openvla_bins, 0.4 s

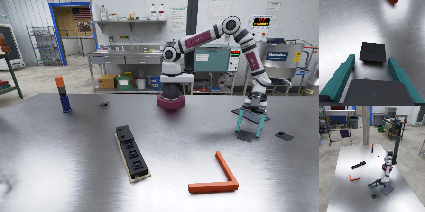R 359 105 653, -41 88 -25, -82 -22 53, 64. Camera 1137, -1 -92 -40

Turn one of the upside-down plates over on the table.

128 129 128 128 128 128 194
